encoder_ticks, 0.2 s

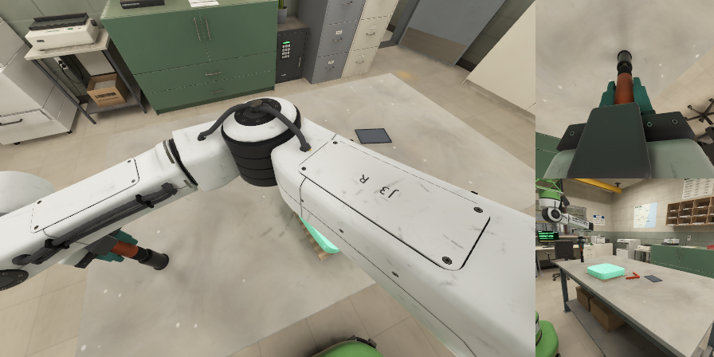R joints -12 80 -96 87 80 -84 -126, 719 453 942, 0 0 -100, -72 69 -1, 30. Torso joints 475. Base. Head -20 56. Camera 509 171 1384, 52 -19 -83, -34 -94 0
1908,2956,960,3040,2956,1087,618,30,475,0,0,2048,1822,2686

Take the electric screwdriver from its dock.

1913,2983,976,3050,2986,1072,618,1,473,0,0,2048,1823,2686
